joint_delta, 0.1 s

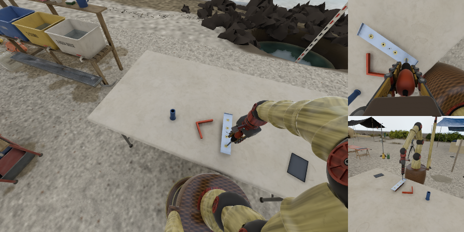R joints 16 -15 33 120 1 41 43, 382 -93 180, 2 1 -100, -86 -51 -2, 31. Torso joints 157. Base. Camera 42 202 874, 52 8 -85, 16 -99 0

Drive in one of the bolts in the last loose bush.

R496508502495489498528484
